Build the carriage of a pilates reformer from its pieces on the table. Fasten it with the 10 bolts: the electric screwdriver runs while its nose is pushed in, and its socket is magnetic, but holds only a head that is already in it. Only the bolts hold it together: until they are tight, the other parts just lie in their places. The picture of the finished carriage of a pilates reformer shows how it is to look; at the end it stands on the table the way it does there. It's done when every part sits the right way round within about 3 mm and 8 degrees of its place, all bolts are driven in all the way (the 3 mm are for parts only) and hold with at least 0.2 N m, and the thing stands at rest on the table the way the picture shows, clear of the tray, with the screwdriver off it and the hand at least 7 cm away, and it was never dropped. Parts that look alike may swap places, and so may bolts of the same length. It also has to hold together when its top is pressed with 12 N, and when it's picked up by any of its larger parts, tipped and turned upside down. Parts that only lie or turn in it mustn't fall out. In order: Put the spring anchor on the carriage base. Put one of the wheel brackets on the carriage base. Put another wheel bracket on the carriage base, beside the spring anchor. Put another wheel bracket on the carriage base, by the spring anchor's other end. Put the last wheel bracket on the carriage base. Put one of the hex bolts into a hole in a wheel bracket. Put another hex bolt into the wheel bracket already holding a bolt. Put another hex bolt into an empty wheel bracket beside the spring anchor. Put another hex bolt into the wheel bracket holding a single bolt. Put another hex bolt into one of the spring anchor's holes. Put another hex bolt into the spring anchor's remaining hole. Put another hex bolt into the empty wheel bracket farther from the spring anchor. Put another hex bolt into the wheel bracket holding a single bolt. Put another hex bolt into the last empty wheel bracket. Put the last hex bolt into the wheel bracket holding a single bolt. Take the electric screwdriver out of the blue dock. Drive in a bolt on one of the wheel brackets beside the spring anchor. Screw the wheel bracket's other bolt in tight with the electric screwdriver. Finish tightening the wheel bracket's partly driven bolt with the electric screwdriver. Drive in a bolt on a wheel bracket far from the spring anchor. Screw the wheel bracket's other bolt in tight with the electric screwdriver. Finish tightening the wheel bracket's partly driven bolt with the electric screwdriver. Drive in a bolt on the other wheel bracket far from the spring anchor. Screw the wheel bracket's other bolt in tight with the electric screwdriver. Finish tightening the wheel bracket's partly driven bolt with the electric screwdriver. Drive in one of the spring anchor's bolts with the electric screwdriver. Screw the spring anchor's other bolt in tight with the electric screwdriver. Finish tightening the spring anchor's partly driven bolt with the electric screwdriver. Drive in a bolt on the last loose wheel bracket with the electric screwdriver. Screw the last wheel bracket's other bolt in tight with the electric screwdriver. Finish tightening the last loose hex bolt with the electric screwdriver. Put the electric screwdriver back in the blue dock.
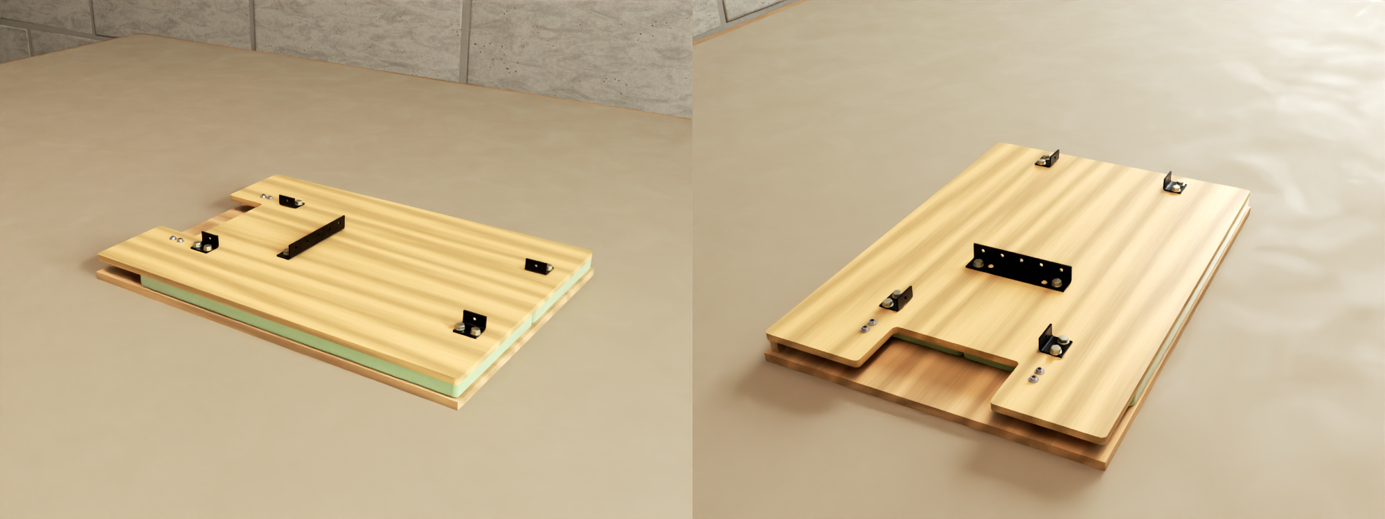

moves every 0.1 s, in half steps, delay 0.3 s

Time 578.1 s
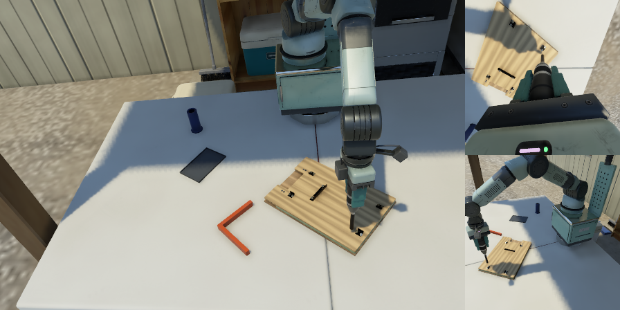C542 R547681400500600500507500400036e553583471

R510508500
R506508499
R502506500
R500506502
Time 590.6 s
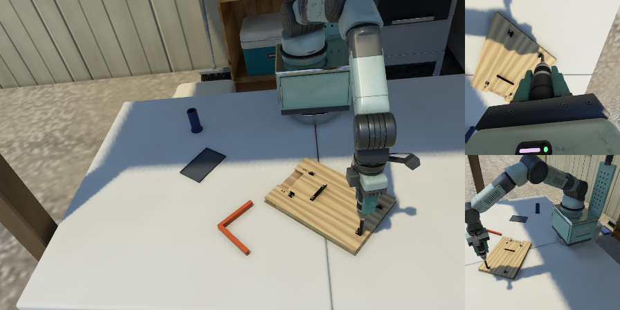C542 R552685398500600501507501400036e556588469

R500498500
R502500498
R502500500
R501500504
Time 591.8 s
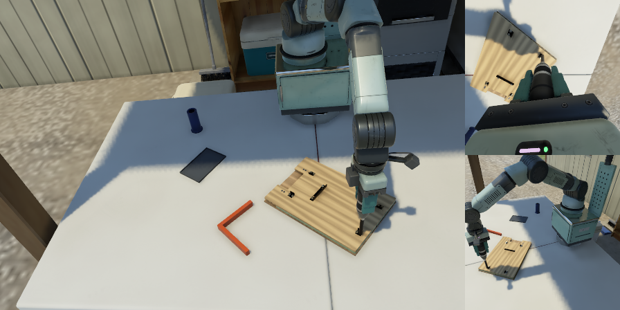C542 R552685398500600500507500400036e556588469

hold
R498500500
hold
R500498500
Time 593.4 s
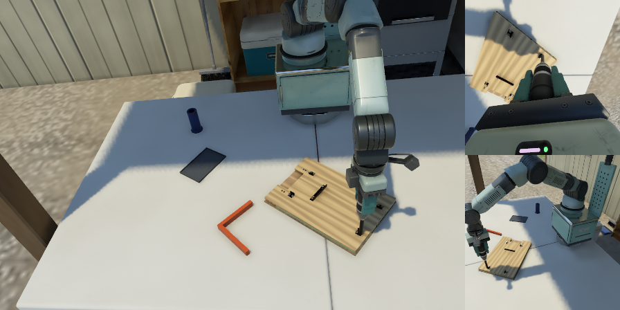C542 R552686398500600500507500400036e556589469

hold
hold
hold
hold
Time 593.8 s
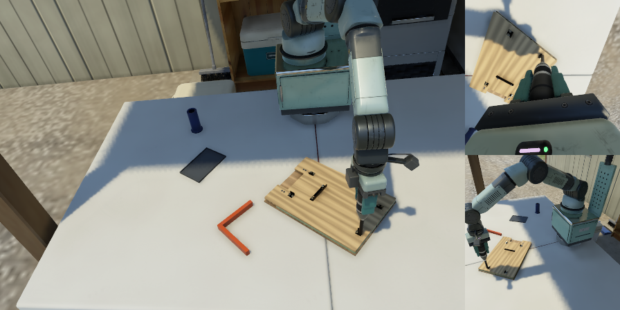C542 R552686398500600500507500400036e556588469

hold
hold
hold
hold
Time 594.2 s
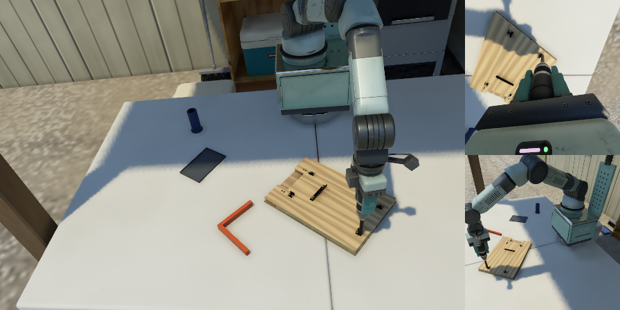C542 R552687398500600500507500400036e556588469

hold
hold
hold
hold
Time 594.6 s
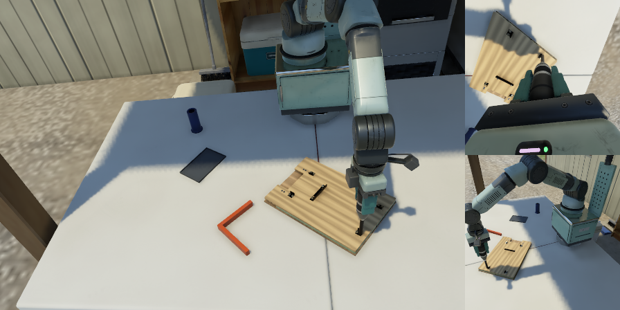C542 R552687398500600500507500400036e556588469

hold
hold
hold
hold
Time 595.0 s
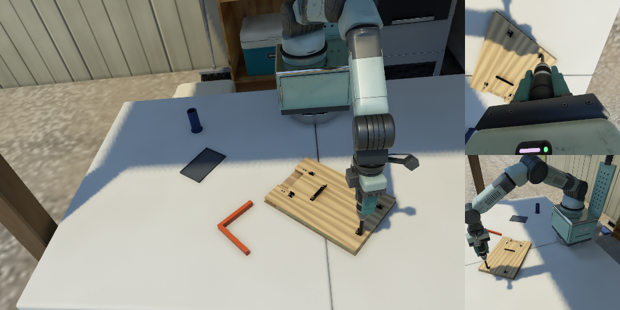C542 R552687398500600500507500400036e556588469

hold
hold
hold
R500506500
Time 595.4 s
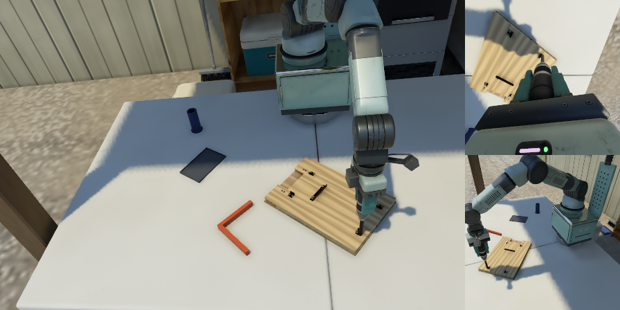C542 R552687398500600500507500400036e556588469

hold
hold
hold
hold
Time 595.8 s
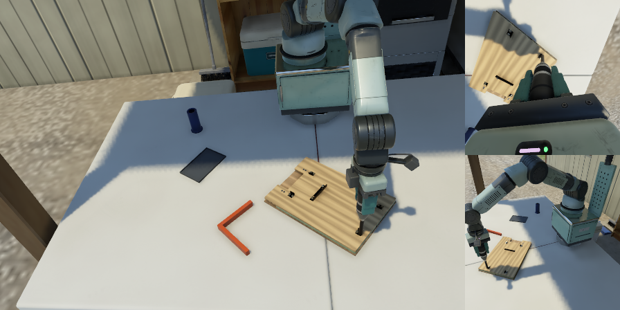C542 R552687398500600500508500400036e556588469

hold
hold
hold
hold
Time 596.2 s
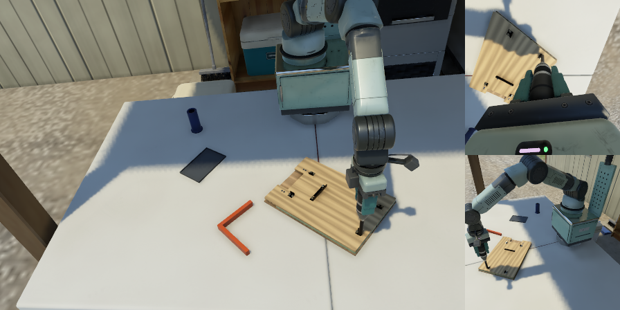C542 R552687398500600500507500400036e556589469

hold
hold
hold
R500498502500496500500
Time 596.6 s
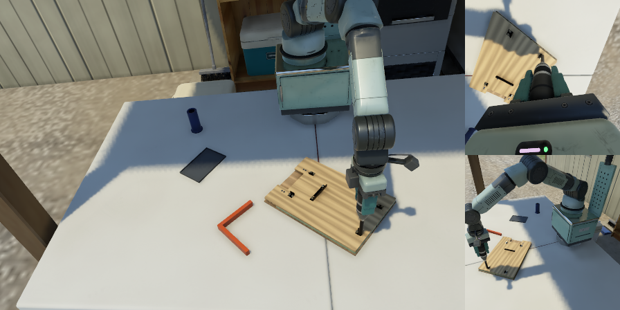C542 R552687398500600500507500400036e556589469

R500488502500490500500
R500486502500490500500
hold
hold
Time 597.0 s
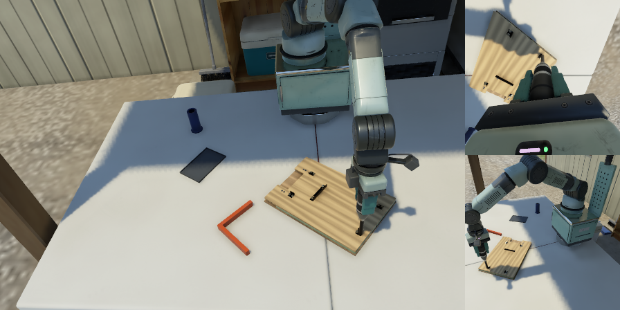C542 R552686398500600500509500400036e556588469

hold
hold
hold
hold
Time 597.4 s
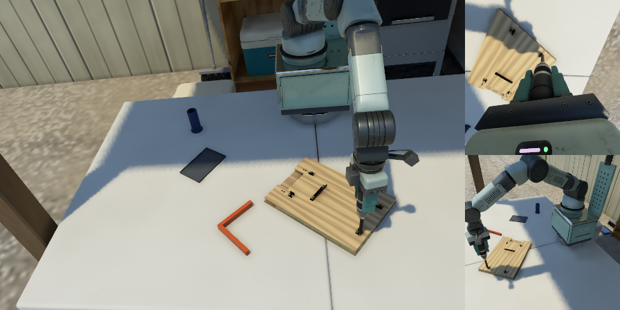C542 R552685398500600500513500401036e555587470

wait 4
R500492500
R500486500
R495488505
R488496512
R488504510
R495506503
R500506500
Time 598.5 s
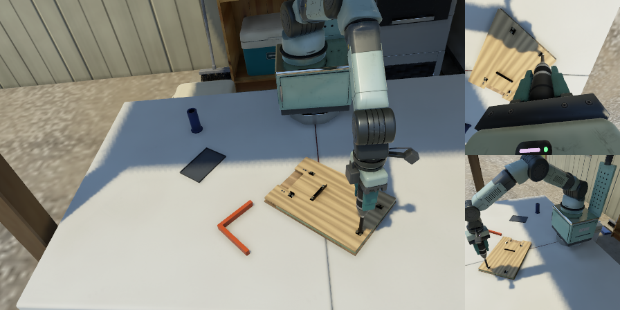C542 R551683399500600500513500401036e555585471

R500506500
R500506500
R500506498
R500508498
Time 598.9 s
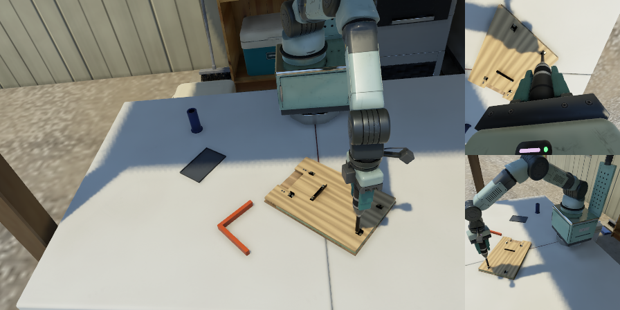C542 R550685400500600500513500401036e555585470

R498510500
R498510500
R500510500
R500510500
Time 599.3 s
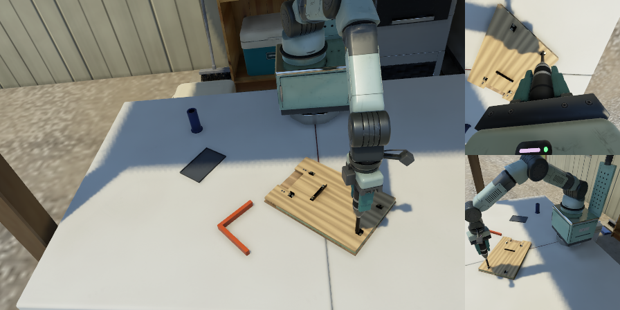C542 R550686400500600501513501401036e555586470

hold
R500510500
R500510500
R500510500
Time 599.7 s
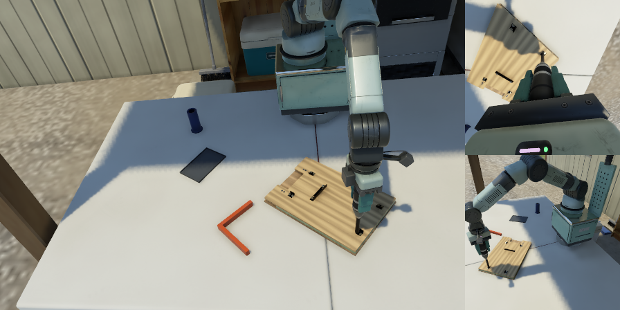C542 R550686400500600501513501401036e555587470

hold
hold
hold
hold
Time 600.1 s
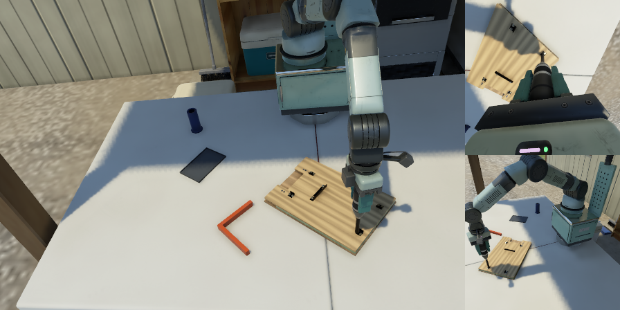C542 R550687400500600501513501401036e555587469

hold
hold
hold
hold
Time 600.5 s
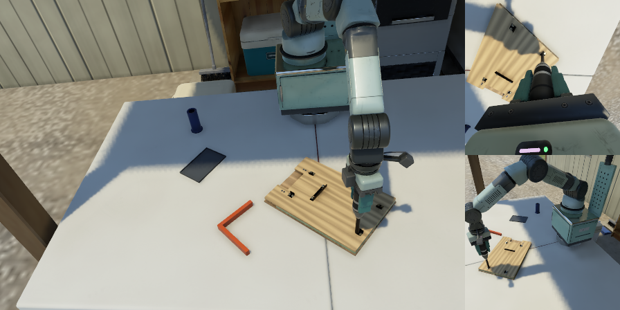C542 R550687400500600501513501401036e555587469

hold
hold
hold
hold
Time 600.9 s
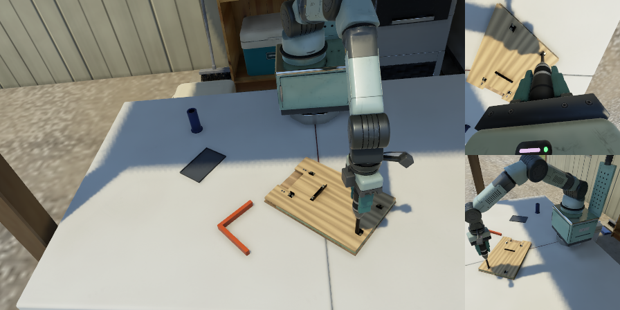C542 R550687400500600501513501401036e555587469

hold
hold
hold
hold
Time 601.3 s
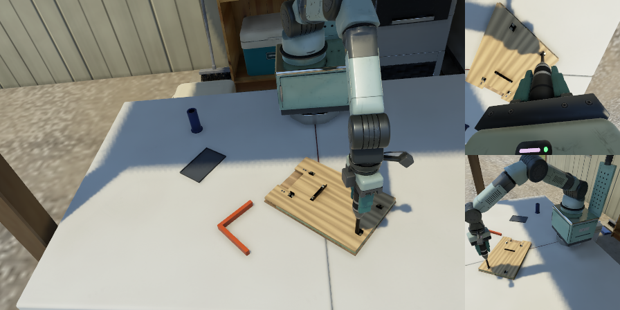C542 R550687400500600501514501401036e555587469

hold
hold
hold
hold
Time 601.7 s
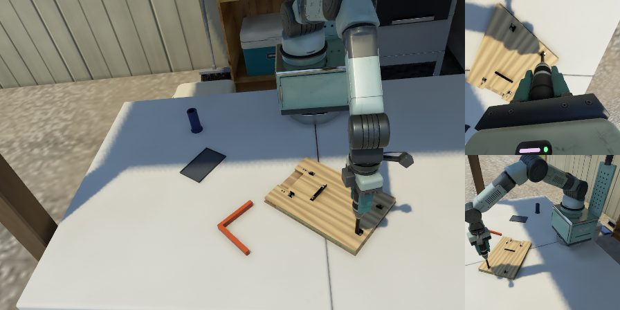C542 R550687400500600501513501401036e555587469

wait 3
R500504500498498500500
R500492500498492500500
R500486498498488500500
R500490498500492500500
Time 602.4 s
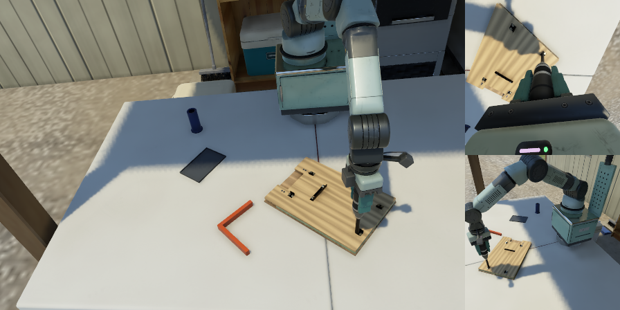C542 R550687400500600501513501401036e555587469

R500490498
hold
hold
hold
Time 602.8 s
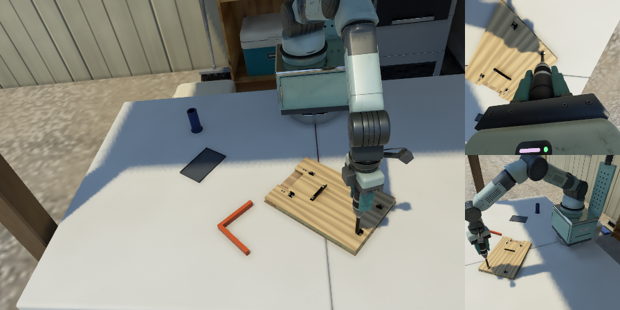C542 R550685399500600500519500402036e554586470

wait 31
R500492500
R500484502
R490476511
R479472521500502500500
R463476541500506500500
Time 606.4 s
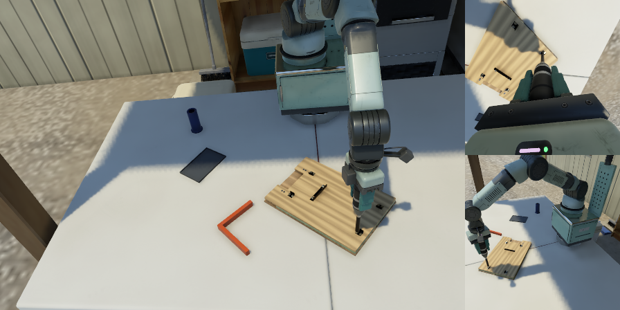C542 R550684400500600500519500402036e554585470

R448486563500508500500
R439490569500508500500
R439492567500510500500
R439498567500510500500
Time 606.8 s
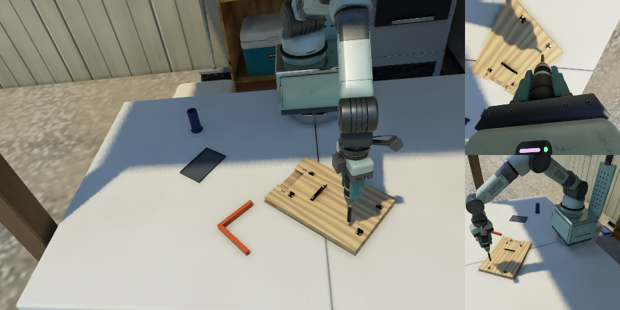C542 R542679409500600500516500401036e551575476

R439504565502510500500
R456512550
R475516531500502500500
R490510513
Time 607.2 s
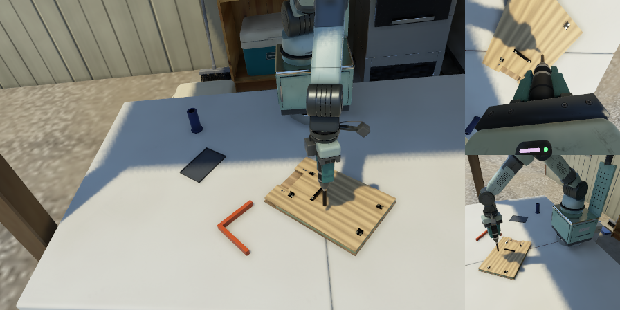C542 R531679422500600499509499400036e546568481

R497502504
hold
hold
R500498500
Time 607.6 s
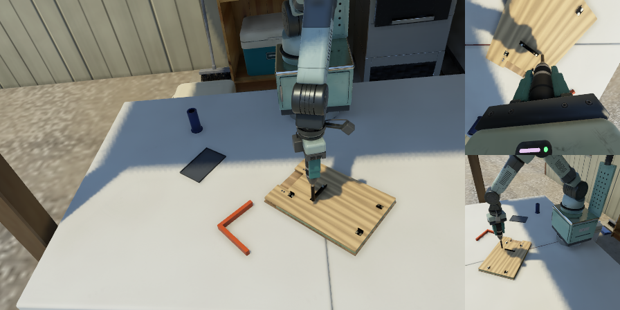C542 R526682427500600500507500400036e543565483

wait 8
R499500506
R501502516
R503504523
R503506523
R501506516
R500506510
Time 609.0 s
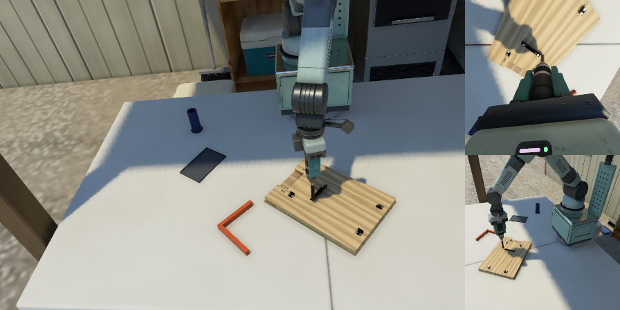C542 R526683430500600500507500400036e543565483

R499506506
R499508504
R498506500
R497500491
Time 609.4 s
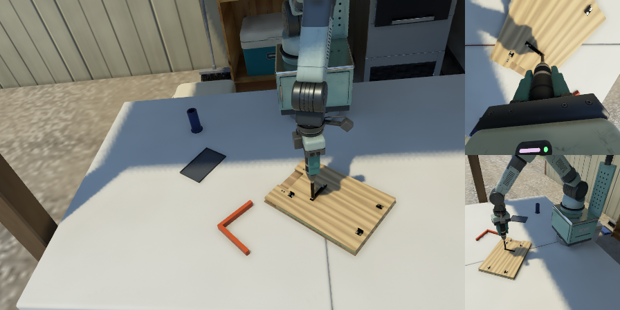C542 R526684433500600499507499400036e542564484

hold
R503502494
R505500497
R506498499
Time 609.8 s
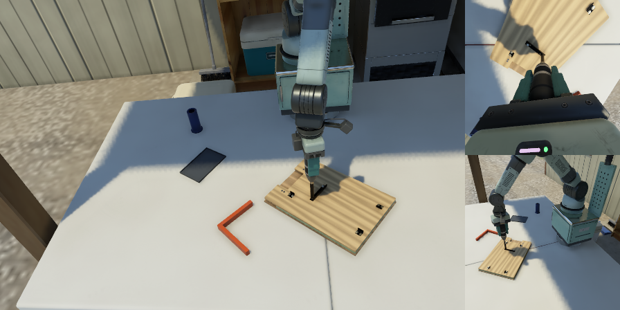C542 R526685432500600501507501400036e543565483

R504500499
R501502496
R498504498
R497504504
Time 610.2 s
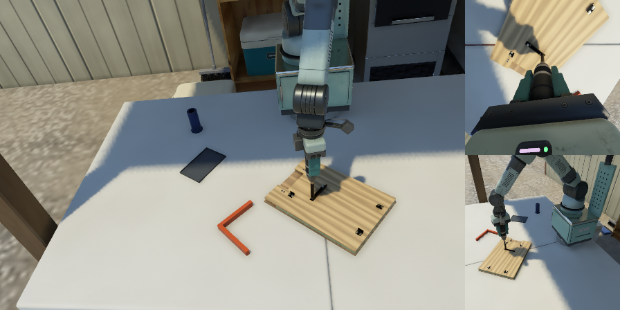C542 R526685433499600501507501400036e543565483

R499502506
R502502502
hold
R502502502
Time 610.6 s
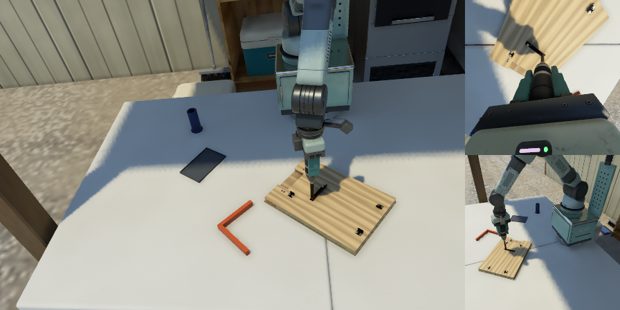C542 R526685433500600500507500400036e543565483

R501502506
R501502508
R501502504
R502504498
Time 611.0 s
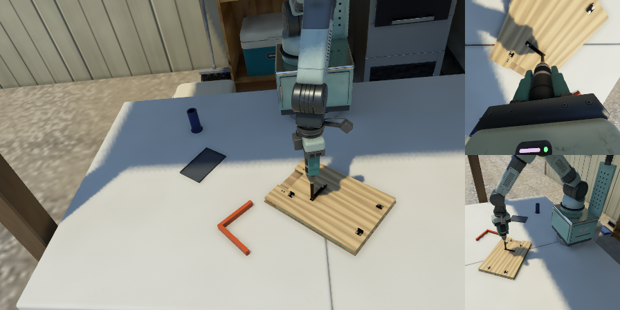C542 R526685433500600499507499400036e543564484

R501502494
hold
R500498498
hold
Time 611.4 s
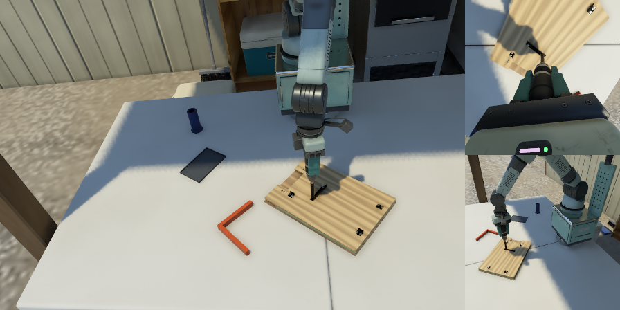C542 R526685433500600500507500400036e543564484

hold
hold
hold
hold
hold
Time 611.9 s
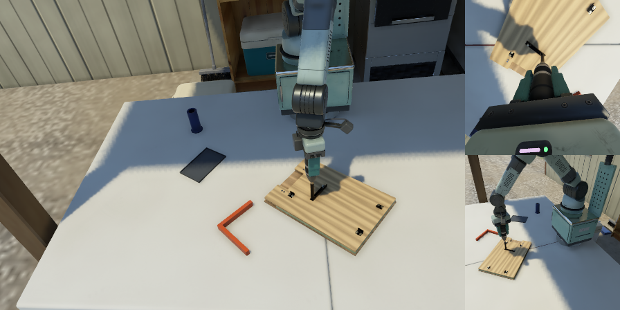C542 R526685433500600500507500400036e543565483

hold
hold
hold
hold
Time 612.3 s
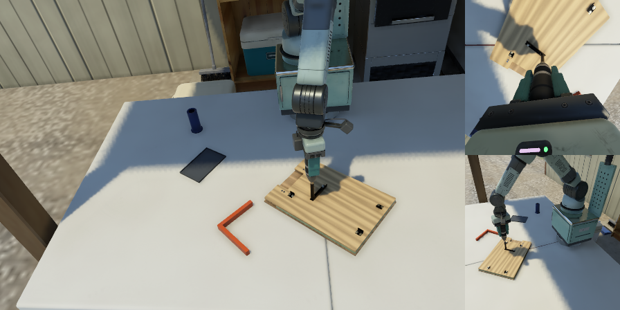C542 R526685433500600500507500400036e543565483

R500500500
R500502500
R500504500
R500506500
R500508500
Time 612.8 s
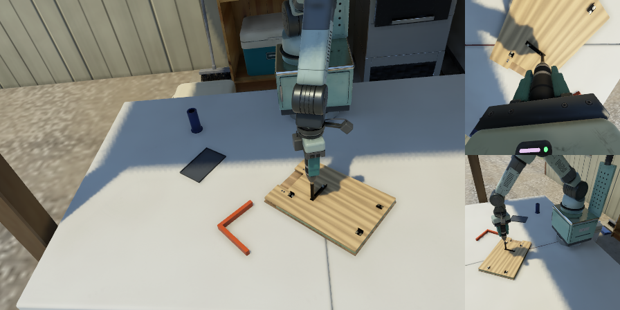C542 R526685433500600500507500400036e543565483

R500508500
R500508502
R500508502
hold
hold
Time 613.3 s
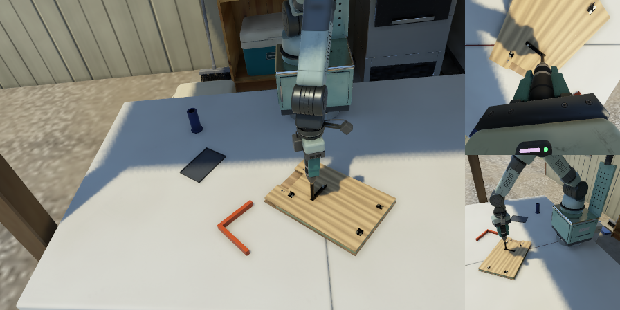C542 R526686433500600500507500400036e543565483

hold
hold
hold
hold
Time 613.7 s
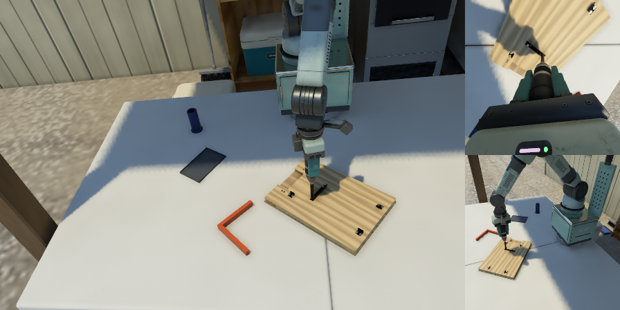C542 R526686433500600500507500400036e542565483

hold
hold
R500504500
R500500500
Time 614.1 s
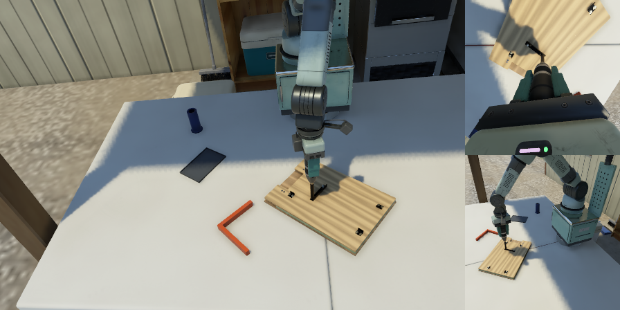C542 R526686433500600500507500400036e542565483

R500496500
hold
hold
hold
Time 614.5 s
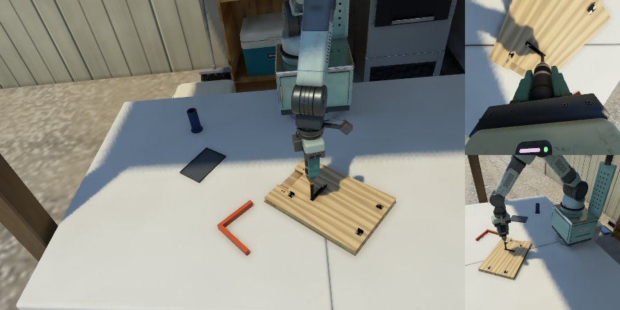C542 R526686433500600500507500400036e542565483

hold
hold
hold
hold
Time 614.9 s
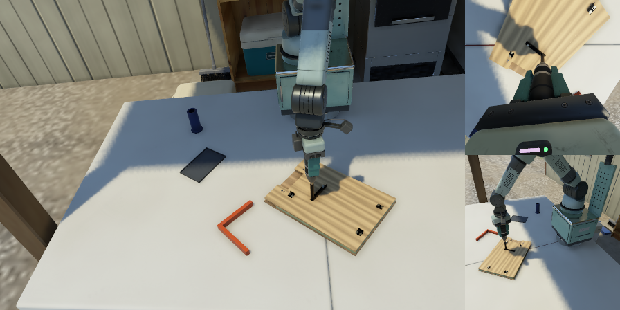C542 R526686433500600500507500400036e542565483

hold
hold
hold
hold
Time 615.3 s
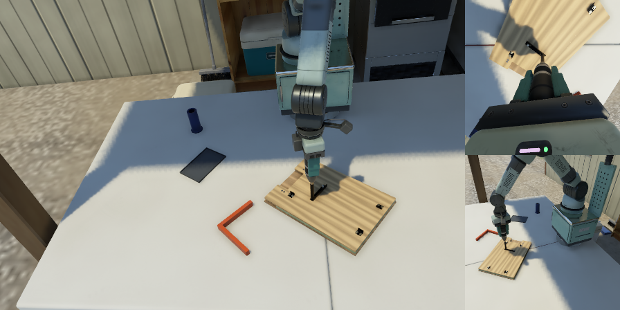C542 R526686433500600500507500400036e542565483

hold
R498496500
R498484500
R498476500
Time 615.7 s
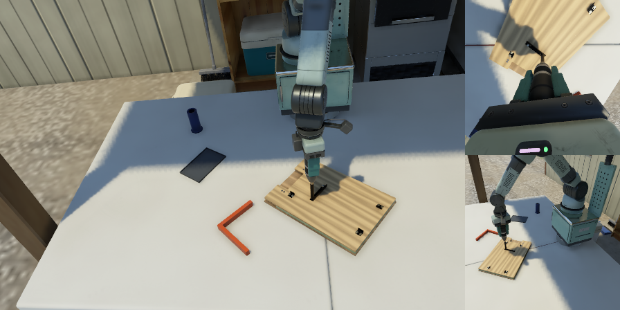C542 R526686433500600500507500400036e542565483

R498482500
R505492505
R525490522
R539490536
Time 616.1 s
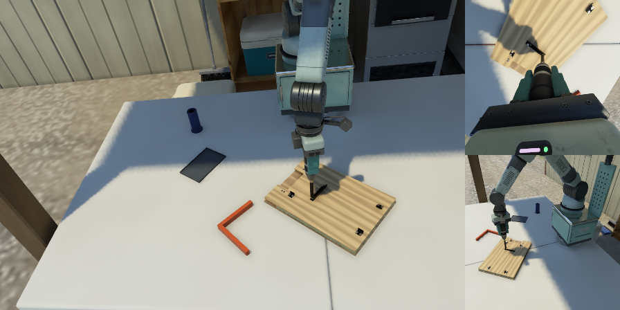C542 R526683433500600500507500400036e542563484

R535498536
R526504528
R521506521
R518508517
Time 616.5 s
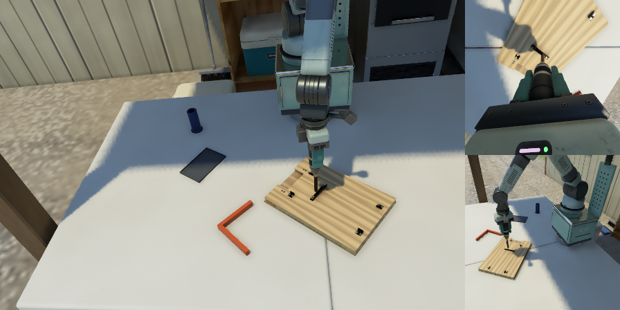C542 R530682437500600500507500400036e545560488

R511508510
R505508507
R502504502
R500502500
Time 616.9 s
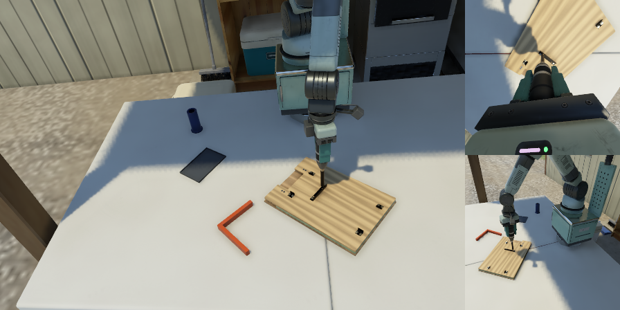C542 R535684443500600500507500400036e548559489

R496500501
R492500501
R495502495
R499502492
